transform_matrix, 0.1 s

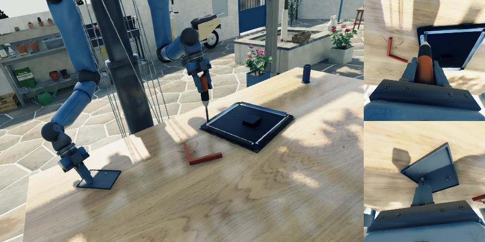R 406 -359 785, 45 22 -87, -43 90 1, 0. L 383 212 965, 30 2 -95, 1 100 2, 39. Base. Camera 1183 -272 1342, -80 35 -49, 47 87 -16
right matrix: -0.783 -0.431 0.449 0.406 -0.371 0.902 0.220 -0.359 -0.500 0.006 -0.866 0.785; gripper: 0.000
left matrix: -0.952 0.006 0.305 0.383 0.013 1.000 0.018 0.212 -0.305 0.021 -0.952 0.965; gripper: 0.039
base: 0.000 0.000 0.000

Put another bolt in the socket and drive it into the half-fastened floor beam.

right matrix: -0.783 -0.430 0.449 0.399 -0.370 0.903 0.219 -0.362 -0.499 0.006 -0.867 0.786; gripper: 0.005
left matrix: -0.952 0.006 0.305 0.383 0.012 1.000 0.018 0.212 -0.305 0.021 -0.952 0.967; gripper: 0.029
